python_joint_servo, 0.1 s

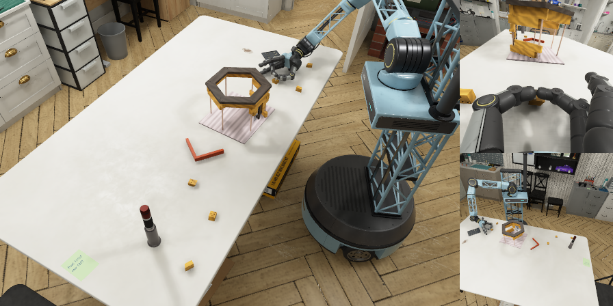R joints 86 77 37 99 31 60 -60, 541 -299 35, 52 82 -22, 85 -52 8, 0, tips 0 -13 158, 30 100 174, 0 10 161, -30 100 174. Torso joints 504. Base. Camera 581 1306 1154, 9 -67 -73, -99 -13 0
arm.servo_j([1.505, 1.338, 0.638, 1.734, 0.533, 1.050, -1.054])
arm.gripper.move(0.000)
arm.move_thumb(0.000, -0.013, 0.158)
arm.move_index(0.030, 0.100, 0.174)
arm.move_middle(0.000, 0.010, 0.161)
arm.move_ring(-0.030, 0.100, 0.174)
torso.move(0.504)
base.move(0.000, 0.000, 0.000)

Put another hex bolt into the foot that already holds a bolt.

arm.gripper.move(0.007)
arm.move_thumb(0.000, -0.017, 0.158)
arm.move_index(0.030, 0.110, 0.168)
arm.move_middle(0.000, 0.015, 0.161)
arm.move_ring(-0.030, 0.111, 0.167)
